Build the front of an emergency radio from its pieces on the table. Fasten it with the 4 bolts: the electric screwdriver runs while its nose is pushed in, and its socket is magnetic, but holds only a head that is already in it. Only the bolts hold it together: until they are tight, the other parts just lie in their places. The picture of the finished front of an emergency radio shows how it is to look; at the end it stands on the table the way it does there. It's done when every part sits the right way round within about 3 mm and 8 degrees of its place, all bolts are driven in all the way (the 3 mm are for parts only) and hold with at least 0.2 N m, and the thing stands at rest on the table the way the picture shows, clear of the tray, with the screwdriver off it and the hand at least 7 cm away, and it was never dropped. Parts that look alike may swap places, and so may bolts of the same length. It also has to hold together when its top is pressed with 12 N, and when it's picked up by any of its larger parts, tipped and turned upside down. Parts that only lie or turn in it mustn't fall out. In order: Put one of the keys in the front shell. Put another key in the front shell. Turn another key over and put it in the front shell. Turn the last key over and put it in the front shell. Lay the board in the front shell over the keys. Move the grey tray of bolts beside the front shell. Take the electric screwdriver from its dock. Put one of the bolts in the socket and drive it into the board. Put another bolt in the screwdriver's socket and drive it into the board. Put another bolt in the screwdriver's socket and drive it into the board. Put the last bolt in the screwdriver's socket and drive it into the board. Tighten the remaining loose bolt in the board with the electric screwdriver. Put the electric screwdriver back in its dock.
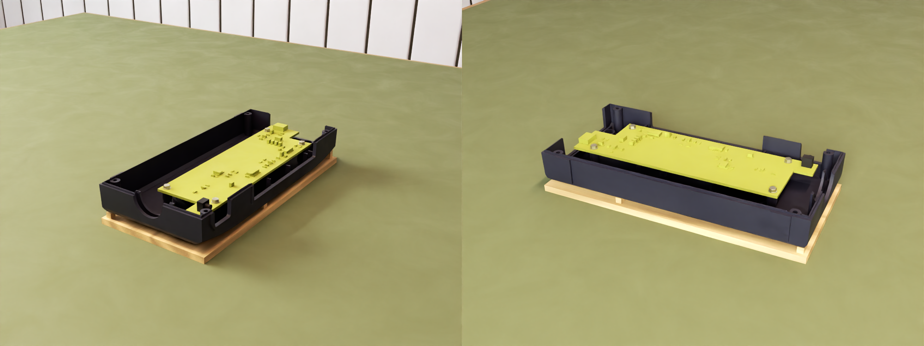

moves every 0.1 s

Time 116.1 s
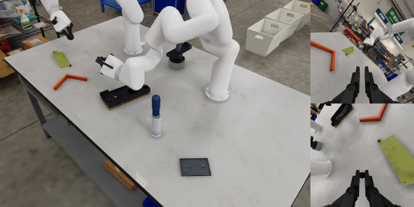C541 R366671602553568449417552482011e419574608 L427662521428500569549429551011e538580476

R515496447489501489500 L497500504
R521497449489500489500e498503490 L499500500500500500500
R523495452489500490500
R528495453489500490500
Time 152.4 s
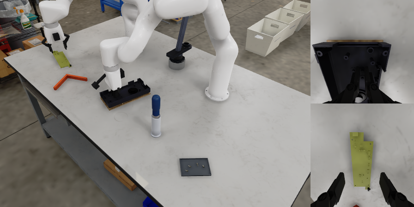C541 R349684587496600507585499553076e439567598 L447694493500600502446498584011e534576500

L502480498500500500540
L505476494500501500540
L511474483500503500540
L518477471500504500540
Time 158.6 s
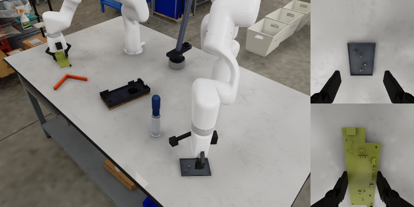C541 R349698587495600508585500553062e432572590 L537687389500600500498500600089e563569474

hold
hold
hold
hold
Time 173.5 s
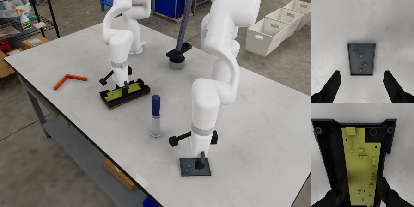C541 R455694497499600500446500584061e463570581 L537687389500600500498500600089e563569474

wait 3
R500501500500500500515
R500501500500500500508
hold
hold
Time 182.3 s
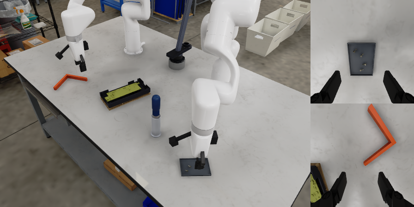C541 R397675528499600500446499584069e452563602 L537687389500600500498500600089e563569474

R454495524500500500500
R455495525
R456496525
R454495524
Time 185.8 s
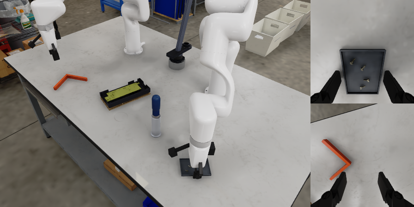C541 R358672548500600500446500584069e442566596 L537701388500600500497500600089e558574466

L500500500500500500479
hold
hold
hold
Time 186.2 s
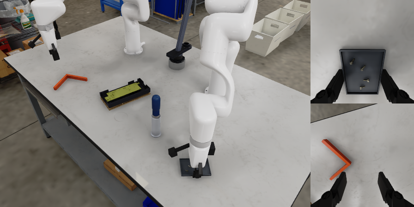C541 R358672548500600500446500584069e442566596 L537701388500600500498500600078e558574466

hold
hold
hold
hold
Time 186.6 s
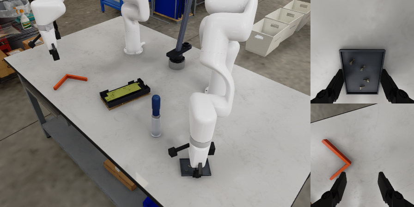C541 R358672548500600500446500584069e442566596 L537701388500600500498500600078e558574466

hold
hold
hold
hold
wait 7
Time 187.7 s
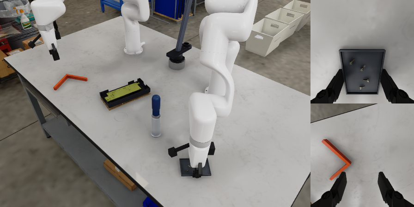C541 R358672548500600500446500584069e442566596 L537701388500600500497500600078e558574466

hold
hold
hold
hold
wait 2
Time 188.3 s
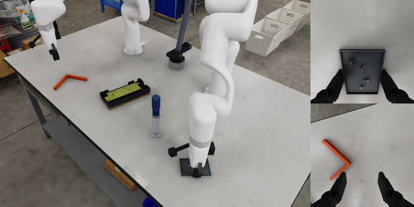C541 R358672548500600500446500584069e442566596 L537701388500600500497500600078e558574466

hold
hold
hold
hold
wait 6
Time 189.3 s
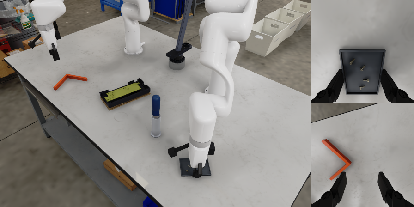C541 R358672548500600500446500584069e442566596 L537701388500600500497500600078e558574466

hold
hold
L500498500
L500492499
L500484500
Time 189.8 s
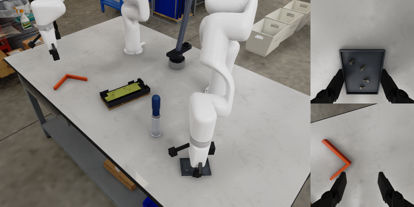C541 R358672548500600500446500584069e442566596 L537700389500600501497499600078e558574466

L496473503
L490464508499499500500
L480465518500497499500
L471469523500495500500
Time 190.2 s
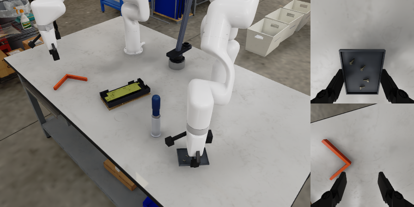C541 R358672548500600500446500584069e442566596 L532688393500600500494500600078e561569474

L457477524500495500500
L452486520500495500500
L446492516500495500500
L445495513500495500500
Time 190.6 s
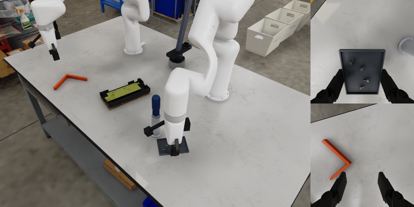C541 R358672548500600500446500584069e442566596 L512684401500600500486500599078e559568479

L445496511500495500500
L446497512500495500500
L447497515500495501500
L448497518499495501500
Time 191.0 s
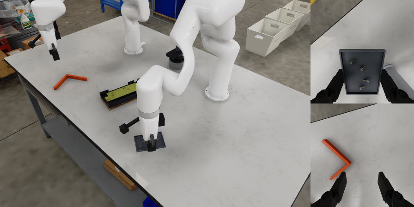C541 R358672548500600500446500584069e442566596 L490684407500600501478499598078e551571477

L452496523499495500500
L454497528500495500500
L458497534500495500500
L462497539500494501500e487503514
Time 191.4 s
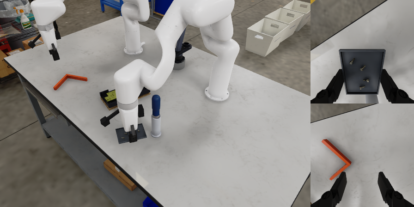C541 R358672548500600500446500584069e442566596 L473684417501600501471500596078e544574479

L467496545499494501500
L473497548500494500500
L480497549500495500500
L482497551500495500500
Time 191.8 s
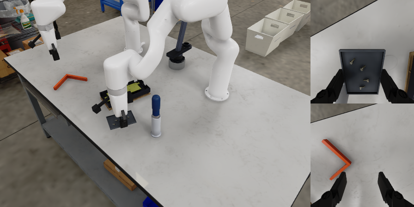C541 R358672548500600500446500584069e442566596 L460684439500600500462500593078e541574486

L483498553500496500500
L485497552500495500500
L485496551500495500500
L485497553500495500500
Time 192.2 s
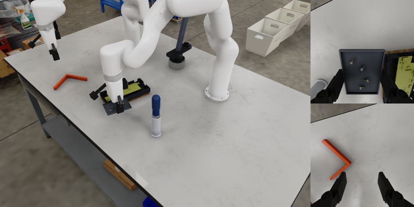C541 R358672548500600500446500584069e442566596 L454684460500600500456500590078e541572492

L485498553500495500500
L484497552500495500500
L484496553500496500500
L484497554500496500500
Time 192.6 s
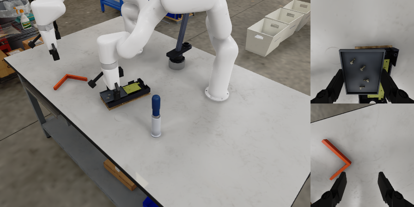C541 R358672548500600500446500584069e442566596 L448684479500600500450500586078e539573498

L485498553500495500500
L485498553500495500500
L485496552500495501500
L484497552500495501500
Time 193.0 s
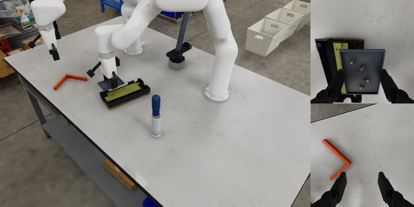C541 R358672548500600500446500584069e442566596 L440684504500600500442500582078e536575504

L483499552500495500500
L483503551500495500500
L481509544500495500500
L479515537500495501500
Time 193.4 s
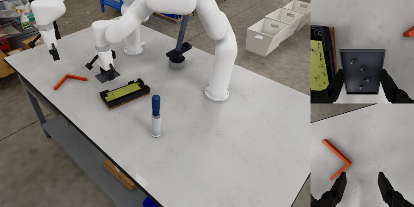C541 R358672548500600500446500584069e442566596 L433688524501600500436500577078e529581510

L484517525500497501500
L489516515500498501500
L493514507
L496513504
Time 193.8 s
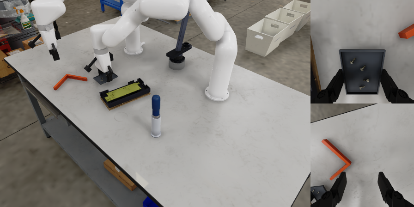C541 R358672548500600500446500584069e442566596 L429696530500600500434500575078e523588514

L499512502
L499510500e497505504
hold
L500500499
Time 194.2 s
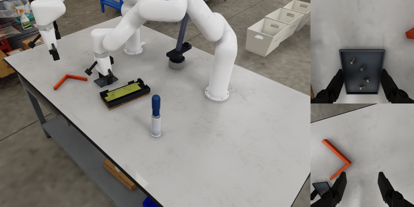C541 R358672548500600500446500584069e442566596 L428700530500600500434500576078e521590515

hold
hold
hold
L500497500500499500500
hold
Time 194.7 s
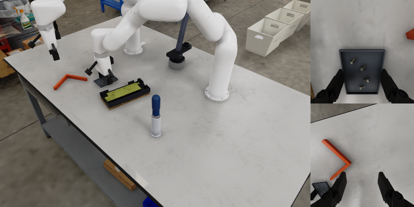C541 R358672548500600500446500584069e442566596 L428700530500600500434500575078e521590515

L500499500
L500500501
L500501501
L500500501
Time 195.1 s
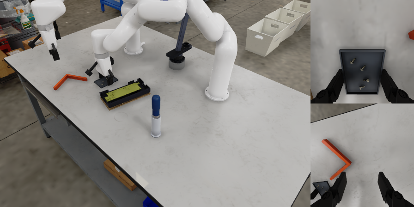C541 R358672548500600500446500584069e442566596 L429701530500600500434500575078e521590515

L500497500
hold
hold
hold
L499497500
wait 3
L500500500500500500514
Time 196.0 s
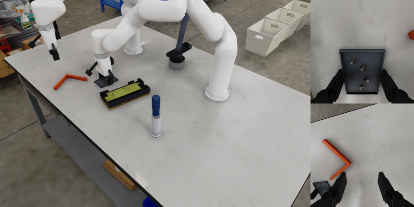C541 R358672548500600500446500584069e442566596 L429701530500600500434500575078e521590515

hold
hold
hold
hold
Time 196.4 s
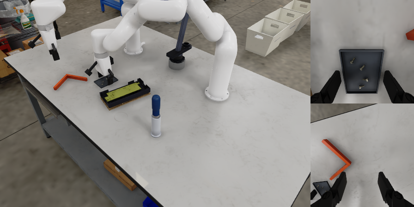C541 R358672548500600500446500584069e442566596 L428701530500600500434500575089e521590515

L501502500
hold
hold
hold
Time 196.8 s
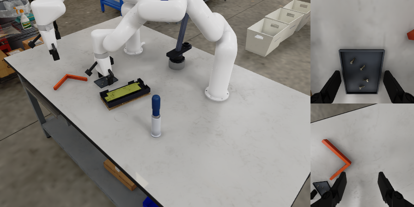C541 R358672548500600500446500584069e442566596 L428701530500600500434500575089e521591515

hold
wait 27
L500495500
L500487499500500500466
L499477500
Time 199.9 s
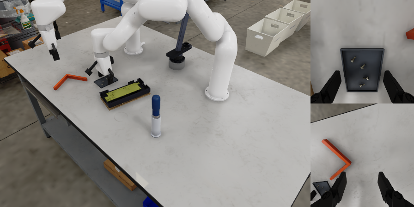C541 R358672548500600500446500584069e442566596 L428699530500600500434500575089e522589515

R500500500500500500460 L500472500
R505501499500500500460 L500463500
R513502498500500500460 L499454500
R525503495500500500460 L499447500
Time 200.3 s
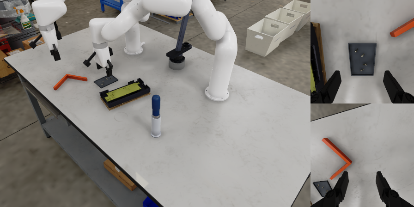C541 R361672547500600500446500584057e443566597 L428684530499600500434499575089e527584514

R535503492500500500460 L501447500
R545505489500500500462 L500446501
R550506489 L499444501
R551506489 L501446499
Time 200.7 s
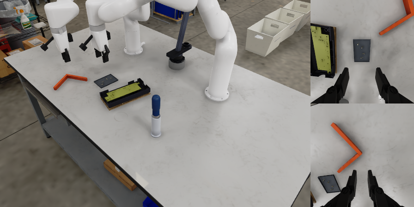C541 R378674544500600500446500584021e449563604 L428661530499600500434500575055e532579512

R552506489 L503447495
R553507489 L509452486
R553507490 L518461474
R553506489 L525475463
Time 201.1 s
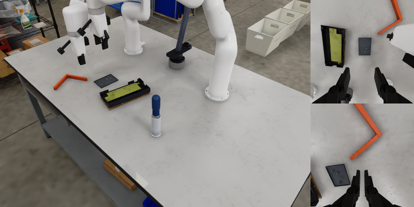C541 R400677540500600500446500584009e454561612 L432642525499600500434500575055e538574510

R552505488 L529489458
R551506489 L531498458
R553506489 L532501455
R547506490 L530499455
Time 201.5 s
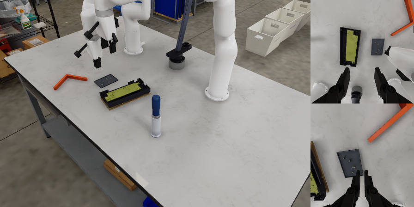C541 R421679535500600500446500584009e458561616 L445639507499600500434500575055e552566505

R541506491 L531500455
R527509495 L531499454
R512512498 L531499456
R503511500 L531500457
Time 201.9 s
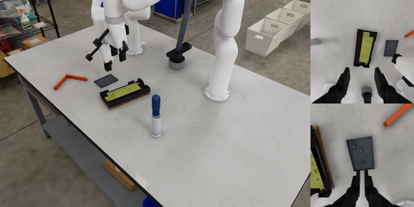C541 R433683533500600500446499584009e458561615 L458639489500600500434500575055e564562501

L529500456
L530500456
L531500456
L531499457
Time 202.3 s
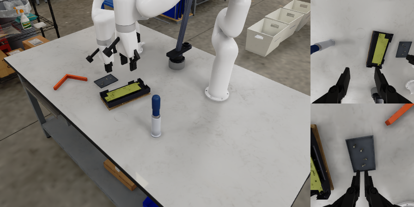C541 R434684533500600500446500584009e458561614 L471639471500600500434500575055e573561499

L532500456
L531500457
L531500456
L531499456
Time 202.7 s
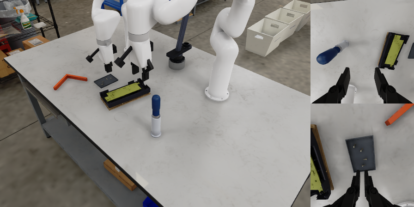C541 R434684533500600500446500584009e458561614 L485639453500600500434500575055e580561499

L531499456
L529500459e506501495
L524501465
L517504474500500500500
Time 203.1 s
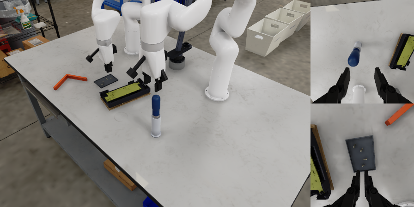C541 R434684533500600500446500584009e458561614 L497639436500600500434500575055e583561497

L510509486
L503510497
hold
hold
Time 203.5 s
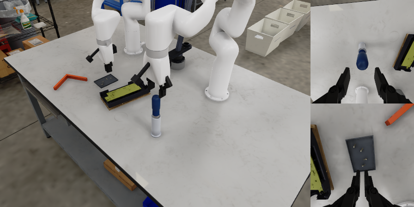C541 R434684533500600500446500584009e458561614 L499642432500600500434500575055e582561497

hold
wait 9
L500502500500500500493
L499507500
L499515499
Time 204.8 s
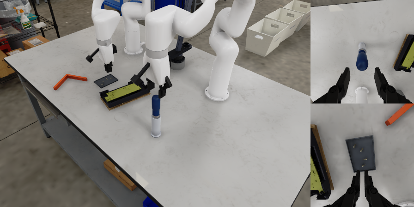C541 R434684533500600500446500584009e458561614 L499642432500600500434500575055e582561497

L499523499
L500527499
L500530501
L500528500
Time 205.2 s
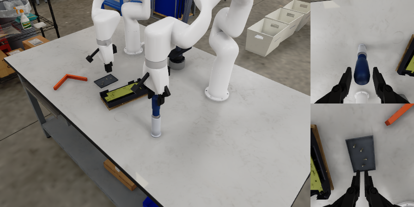C541 R434684533500600500446500584009e458561614 L499653432500600500434500575048e578561496

L500523500
L500516499
L500512500
L500510500
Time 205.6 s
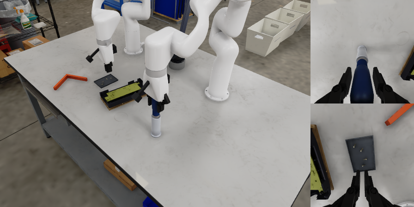C541 R434684533500600500446500584009e458561614 L499661432500600500434500575048e575561495

hold
hold
L500499500500500500460
L500500500500500500460
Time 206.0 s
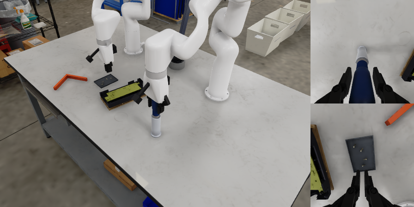C541 R434684533500600500446500584009e458561614 L499662432500600500434500575048e575561495

L500500500500500500460
L500500500500500500460
L500500500500500500462
hold
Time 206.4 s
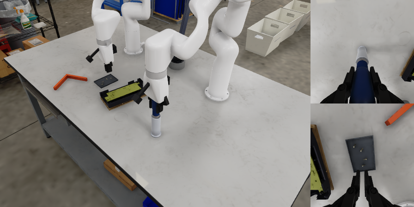C541 R434684533500600500446500584009e458561614 L499662432500600500434500575034e575561495

hold
hold
hold
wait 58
R500501500500502500500
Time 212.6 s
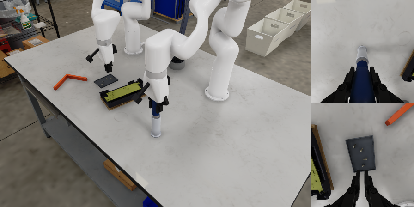C541 R434684533500600500446500584009e458561614 L499662432500600500434500575034e575561495

R499502499500506499500
R499503499500512499500
R499504498499519498500
R499507499498524498500
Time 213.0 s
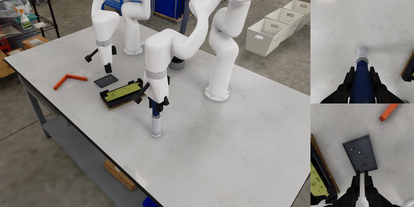C541 R433685532502600499465502594009e458561613 L499662432500600500434500575034e575561495

R498508499499529497500
R499508498499531496500
R498507497499532496500
R499509499500532496500
